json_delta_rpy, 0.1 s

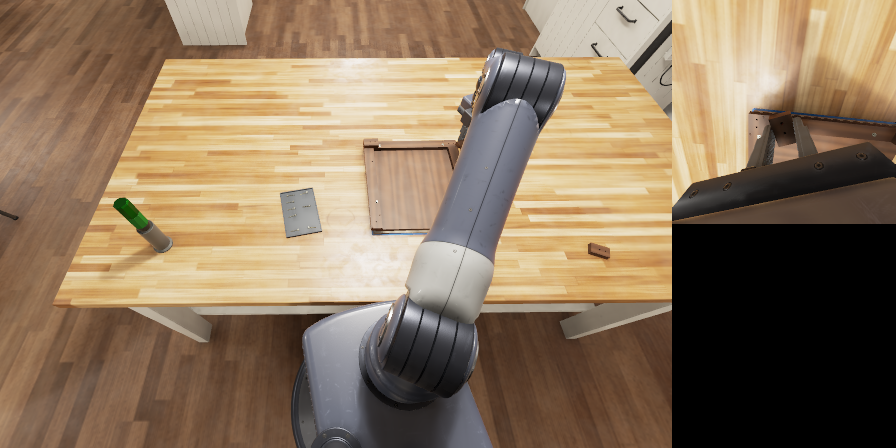R 571 -370 837, -1 1 -100, -98 -21 1, 28. Base. Camera 8 137 1481, 50 -11 -86, -22 -98 0

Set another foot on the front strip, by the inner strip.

{"arm": {"position": {"x": 13.8, "y": 3.4, "z": -1.5}, "rotation": {"roll": 0.1, "pitch": 0.2, "yaw": -5.9}, "grip": 0.16}}
